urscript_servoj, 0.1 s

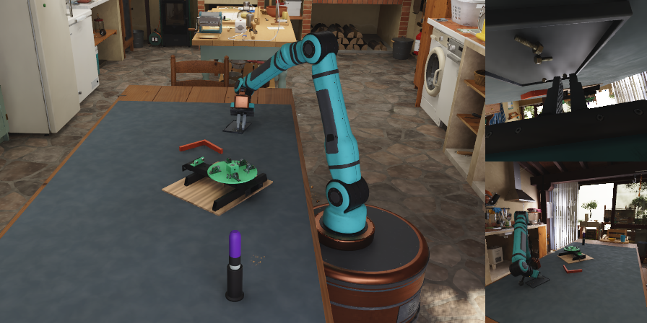R joints 48 17 108 33 98 -146, 525 -340 20, 2 80 -60, -100 2 -1, 12. Base. Camera 379 1782 846, 6 -90 -43, -100 -7 1
servoj([0.8453, 0.2932, 1.8895, 0.5812, 1.7030, -2.5522])
rq_move(227)
set_base([0.000, 0.000, 0.0000])

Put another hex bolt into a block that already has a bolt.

servoj([0.8457, 0.2939, 1.8911, 0.5804, 1.7011, -2.5536])
